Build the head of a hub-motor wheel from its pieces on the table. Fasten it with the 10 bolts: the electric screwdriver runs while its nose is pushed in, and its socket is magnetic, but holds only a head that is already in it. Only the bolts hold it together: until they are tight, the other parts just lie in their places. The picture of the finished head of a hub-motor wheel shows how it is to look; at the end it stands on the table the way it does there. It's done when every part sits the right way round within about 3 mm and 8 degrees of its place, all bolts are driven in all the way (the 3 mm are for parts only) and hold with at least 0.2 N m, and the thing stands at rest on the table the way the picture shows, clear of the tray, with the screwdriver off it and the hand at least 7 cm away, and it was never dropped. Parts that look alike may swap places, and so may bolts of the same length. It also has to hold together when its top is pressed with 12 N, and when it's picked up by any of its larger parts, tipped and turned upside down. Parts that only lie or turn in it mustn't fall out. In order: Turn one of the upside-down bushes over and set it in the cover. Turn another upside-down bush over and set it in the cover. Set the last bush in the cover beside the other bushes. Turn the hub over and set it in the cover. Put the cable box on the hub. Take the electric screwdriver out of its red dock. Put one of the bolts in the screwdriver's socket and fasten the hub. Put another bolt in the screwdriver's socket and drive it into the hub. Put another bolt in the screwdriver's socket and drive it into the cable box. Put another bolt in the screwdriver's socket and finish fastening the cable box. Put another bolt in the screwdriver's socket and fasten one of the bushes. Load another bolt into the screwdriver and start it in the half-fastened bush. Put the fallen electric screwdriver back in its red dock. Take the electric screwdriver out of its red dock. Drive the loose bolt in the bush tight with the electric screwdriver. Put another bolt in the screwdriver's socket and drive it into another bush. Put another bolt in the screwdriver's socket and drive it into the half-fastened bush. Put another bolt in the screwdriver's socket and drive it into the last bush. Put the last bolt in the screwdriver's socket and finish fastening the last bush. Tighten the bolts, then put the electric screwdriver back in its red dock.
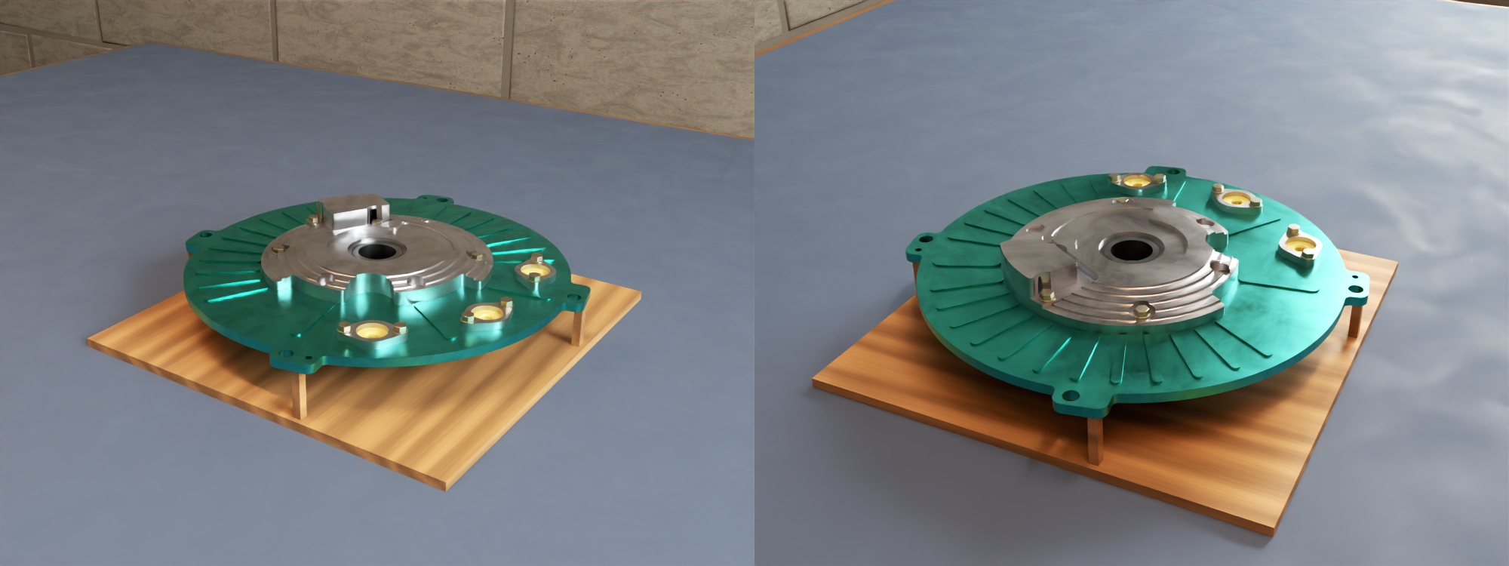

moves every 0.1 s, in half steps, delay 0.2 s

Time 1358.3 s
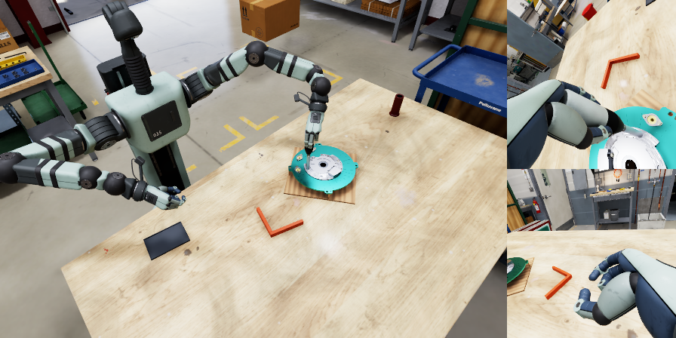C546 R428693409566555552561501421008t515525590i515554591m506536562r491534555e311653408 L536699471496600498525503597027t513481604i519441605m506441605r491464547e491637527

L497504503
L497506503t501469487
Lt500469487
hold
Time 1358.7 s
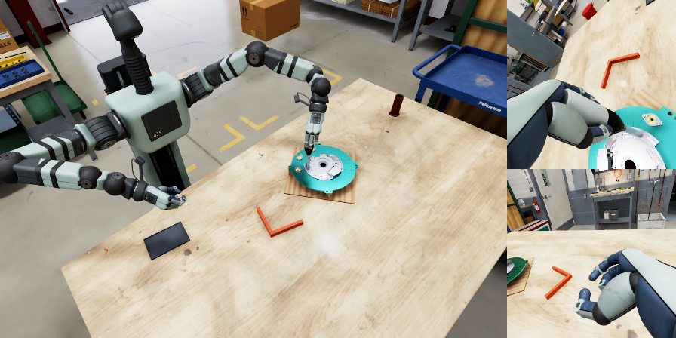C546 R428693409566555552561501421008t515525590i515554591m506536562r491534555e311653408 L536700471496600498525503597027t516481604i519441605m505442605r491464547e491637526

L497508503t490469488m501512496
Lt489469488
Lt494469488m500513495
Li499516495
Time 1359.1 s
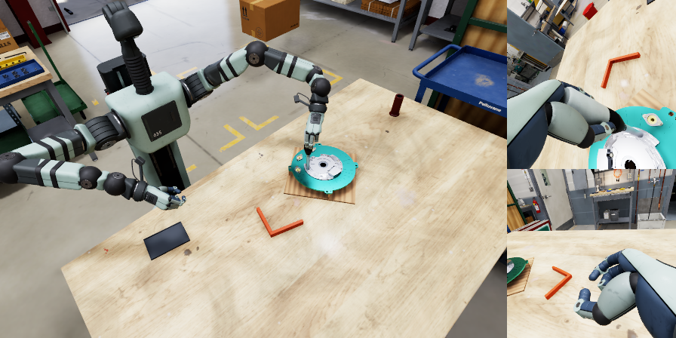C546 R428693409566555552561501421008t515525590i515554591m506536562r491534555e311653408 L536700471496600498525503597027t516481604i519441605m505442605r491464547e491637526

hold
hold
L499502504i498515496
L501496504t501470489i498514496
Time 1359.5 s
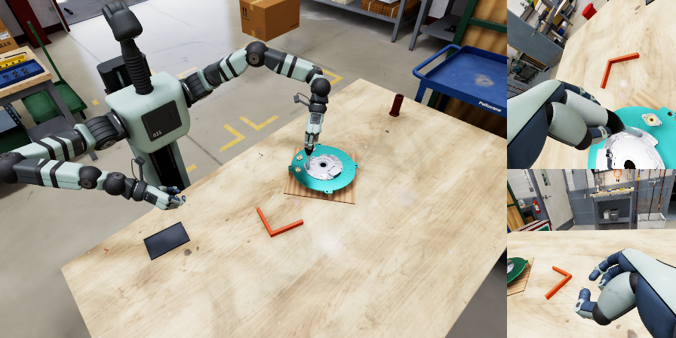C546 R428693409566555552561501421008t515525590i515554591m506536562r491534555e311653408 L536700471496600498525503597027t512481604i520441605m506441606r491464547e491637526

L501488503
L500478500t501471489
L498472499
L495470503t502471489
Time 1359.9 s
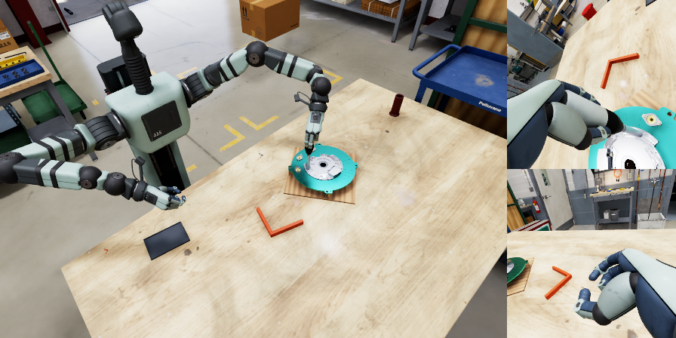C546 R428693408566555552561501421008t515525590i515554591m506536562r491534555e311653408 L537699471495600498525503597027t511481604i520441605m506441606r491464547e491637527

L494482504
hold
Lt503471489
hold
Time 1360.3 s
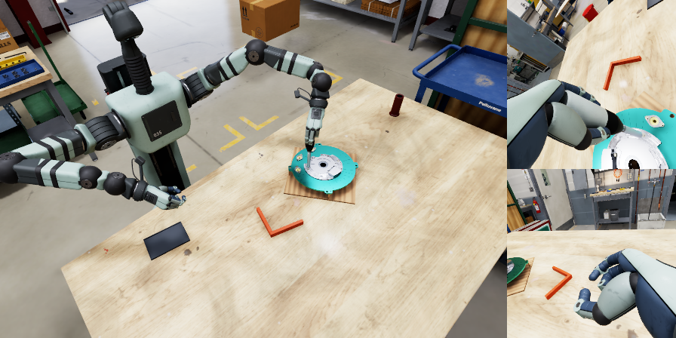C546 R428693409566555552561501421008t515525590i515554591m506536562r491534555e311653408 L537695471496600498525503597027t510481604i520441605m506441606r491464547e491636528

Lt504471489
hold
hold
L496496501
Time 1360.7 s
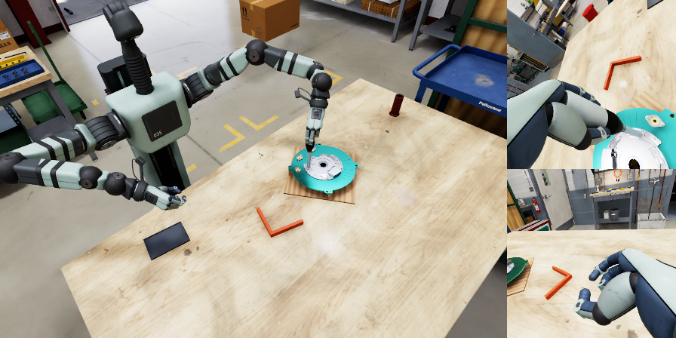C546 R429693409566555552561501421008t515525590i515554591m506536562r491534555e311653408 L537695471496600498525503597027t511481604i520441605m506441606r491464547e491636528

hold
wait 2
Lt504471489
hold
hold
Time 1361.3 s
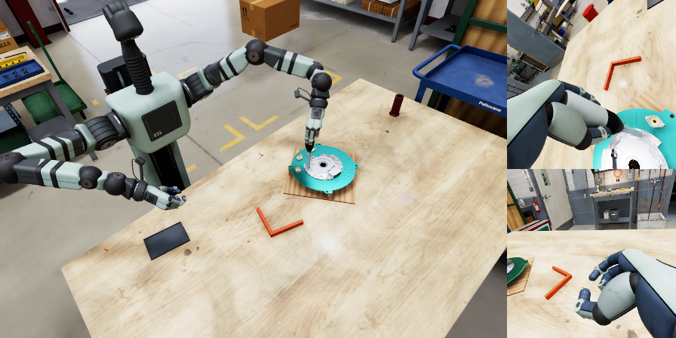C546 R428693409566555552561501421008t515525590i515554591m506536562r491534555e311653408 L537695471496600498525503597027t511481604i520441605m506441606r491464547e491636528

hold
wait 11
Lm499515494
hold
hold
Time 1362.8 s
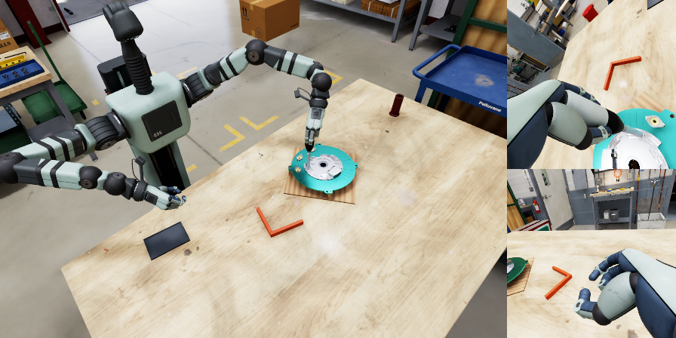C546 R428693409566555552561501421008t515525590i515554591m506536562r491534555e311653408 L537695471496600498525503597027t513481604i520441605m506441606r491464547e491636528

hold
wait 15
L499492502500498500500
L502488501500496500500
L507482498500492500500
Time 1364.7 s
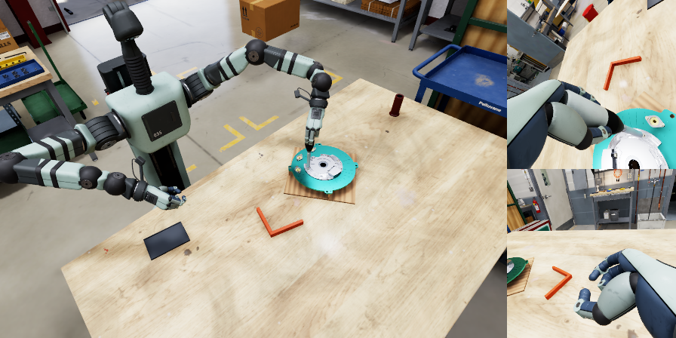C546 R428693409566555552561501421008t515525590i515554591m506536562r491534555e311653408 L537695471496600498525503597027t513481604i519441605m505441606r491464547e491636528

L515476494500486500500
L526472492500478500500
L535472490500472500500
L541480490498470499500
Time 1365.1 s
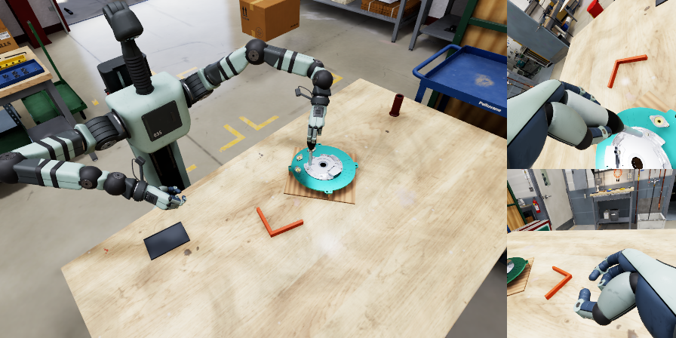C546 R428693409566555552561501421008t515525590i515554591m506536562r491534555e311653408 L539692470495600498519503598027t513481604i519441605m505441606r491464547e491636528

L544488489498468499500
L542498488500468500500
L537506489500470500500
L530512491500474500500
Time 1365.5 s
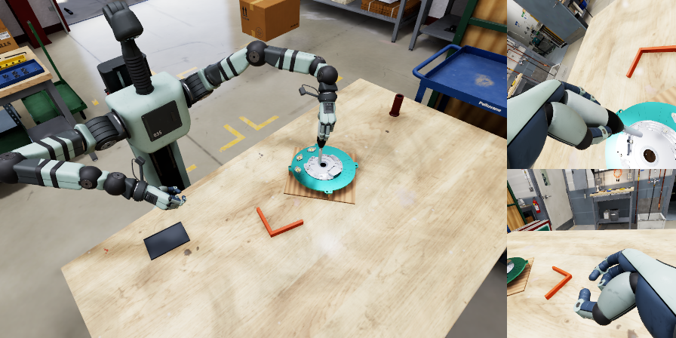C546 R428693409566555552561501421008t515525590i515554591m506536562r491534555e311653408 L548688468496600496496504600027t513481604i519441605m505441605r491464547e491638527

L523514493500480500500
L513512494498486499500
L503508497
L497504501501498498500
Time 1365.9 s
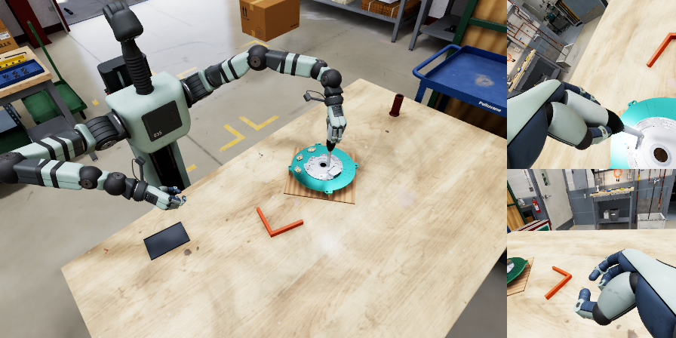C546 R428693409566555552561501421008t515525590i515554591m506536562r491534555e311653408 L556691465495600496477503597027t513481604i519441605m505441605r491464547e492640525

L497500503
hold
hold
L497496501
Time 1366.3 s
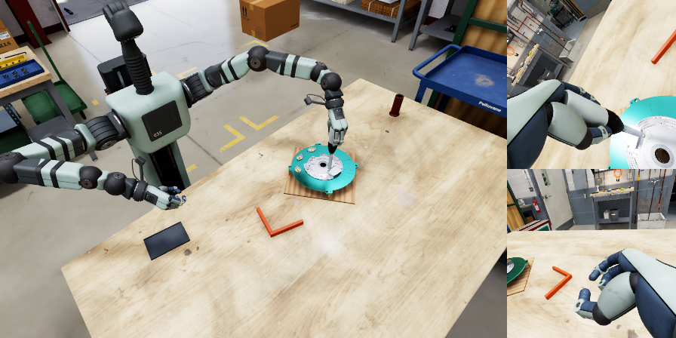C546 R428693409566555552561501421008t515525590i515554591m506536562r491534555e311653408 L557693465496600495473503596027t513481604i519441605m505441605r491464547e492640524

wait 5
Li499513496
hold
hold
hold
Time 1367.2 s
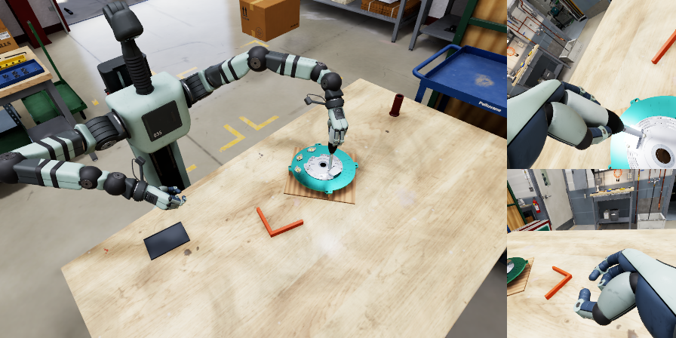C546 R428693409566555552561501421008t515525590i515554591m506536562r491534555e311653408 L557693465496600495473504596027t513481604i520441605m505441606r491464547e492640524

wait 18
Lm500515493
hold
hold
L497498501t502471490
L497502501m499515494
L497504501
L495504503
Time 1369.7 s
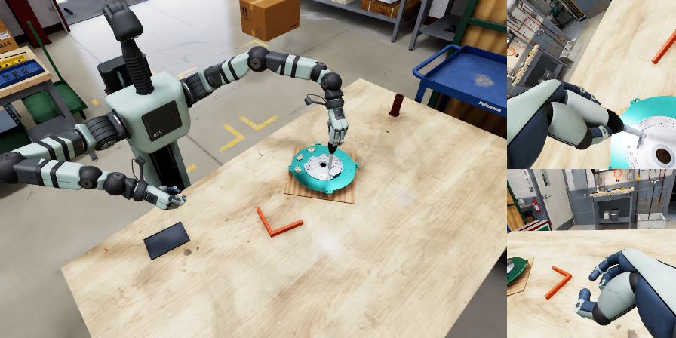C546 R428693409566555552561501421008t515525590i515554591m506536562r491534555e311653408 L557694465496600495474504596027t513481604i520441605m505441605r491464547e492641524

L495502503
hold
hold
hold
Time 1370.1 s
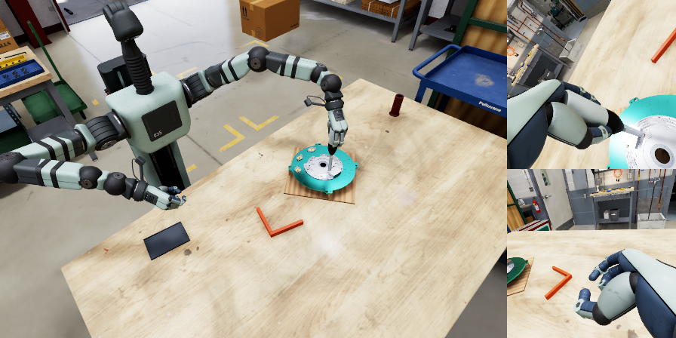C546 R428693409566555552561501421008t515525590i515554591m506536562r491534555e311653408 L557695465496600495474504596027t513481604i520441605m505441605r491464547e492641524

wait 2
L497498503i498514496
L497502503
L497504503
L497504501
L497502501
L497500501
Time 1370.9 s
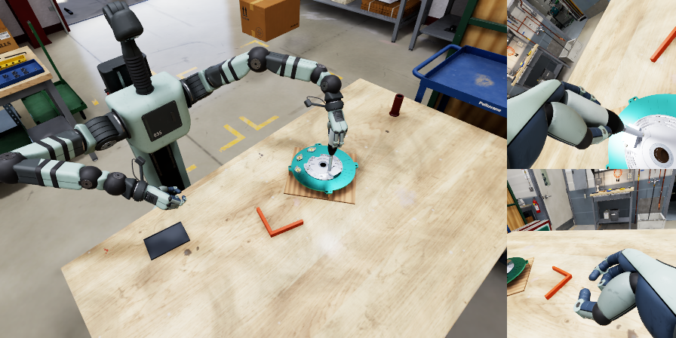C546 R428693409566555552561501421008t515525590i515554591m506536562r491534555e311653408 L557696465496600495474503596027t513481604i520441605m505441605r491464547e492641524

hold
hold
hold
hold
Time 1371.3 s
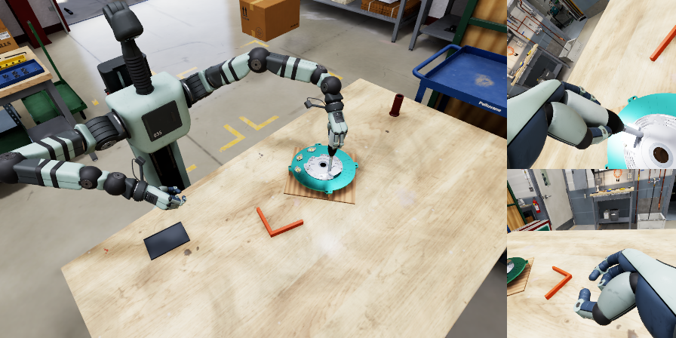C546 R428693409566555552561501421008t515525590i515554591m506536562r491534555e311653408 L557697465496600495473503596027t513481604i520441605m505441605r491464547e493641523

hold
Lt502471489
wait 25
Lt501471489
hold
hold
hold
hold
hold
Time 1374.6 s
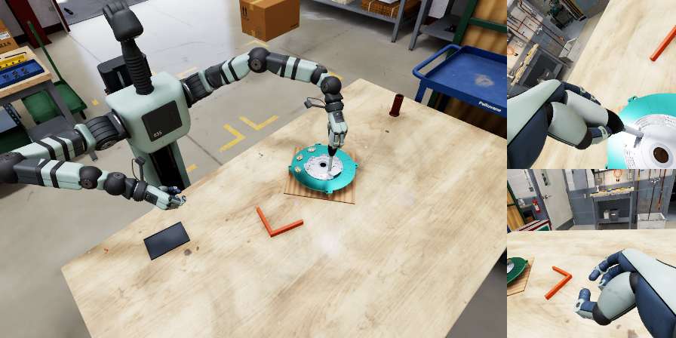C546 R428693409566555552561501421008t515525590i515554591m506536562r491534555e311653408 L557697465496600495473503596027t512481604i520441605m505441605r491464547e493641523

hold
hold
Lt502471489
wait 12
Lt503471489
hold
hold
hold
hold
hold
hold
hold
Lm501514494
hold
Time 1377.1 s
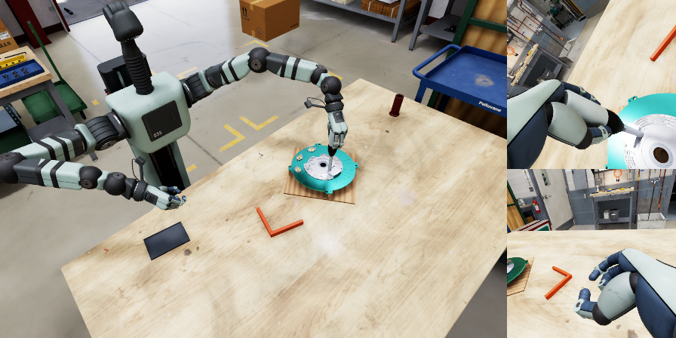C546 R428693409566555552561501421008t515525590i515554591m506536562r491534555e311653408 L557697465496600495473503596027t513481604i520441605m505441605r491464547e493641523

hold
hold
Li497514496
L496498501
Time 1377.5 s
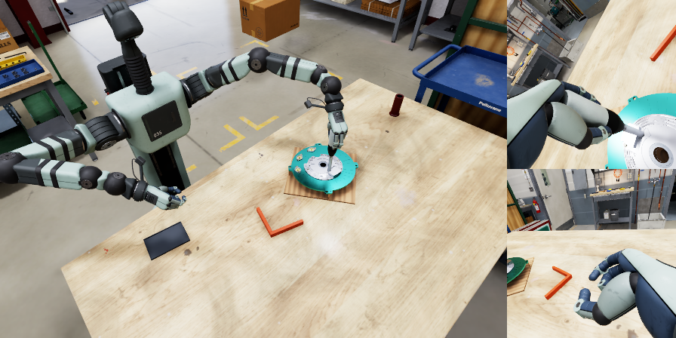C546 R428693409566555552561501421008t515525590i515554591m506536562r491534555e311653408 L557697465496600495473504596027t513481604i520441605m507441605r491464547e493641523

L496500501
L497502501
L497502503
hold
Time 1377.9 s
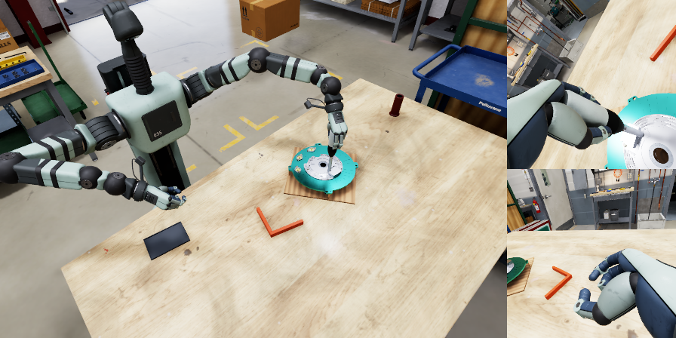C546 R428693409566555552561501421008t515525590i515554591m506536562r491534555e311653408 L557698465496600495474503596027t513481604i519441605m506441605r491464547e493642523

L495498503
hold
hold
hold
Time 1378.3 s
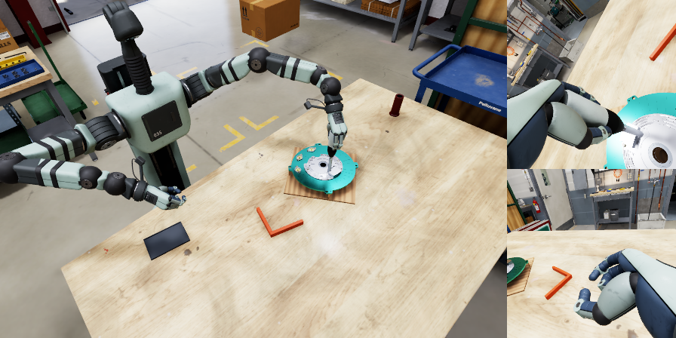C546 R428693409566555552561501421008t515525590i515554591m506536562r491534555e311653408 L557698465496600495474504596027t513481604i519441605m506441605r491464547e493641523

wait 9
Lt503471489i499514496
hold
Lm498515494
hold
hold
hold
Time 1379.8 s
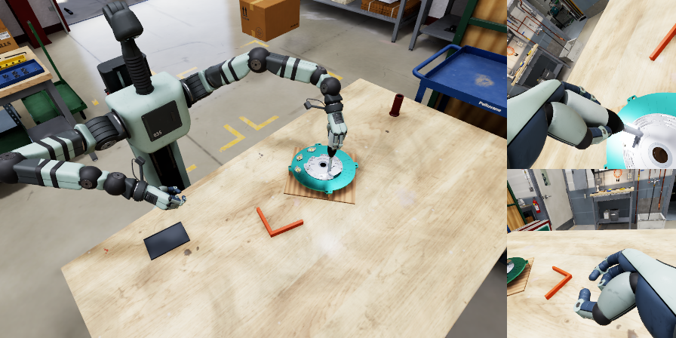C546 R428693409566555552561501421008t515525590i515554591m506536562r491534555e311653408 L557698465496600495473504596027t513481604i520441605m506441605r491464547e493641523

hold
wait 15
L497496501
L498494499
L496492501
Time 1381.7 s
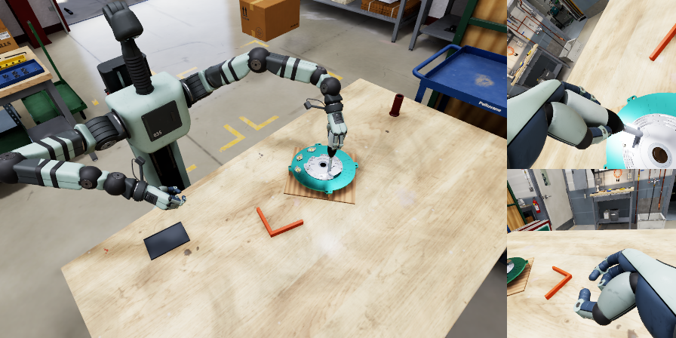C546 R428693409566555552561501421008t515525590i515554591m506536562r491534555e311653408 L557698465496600495474504596027t513481604i520441605m505441605r491464547e493641523

L495490503
hold
hold
hold
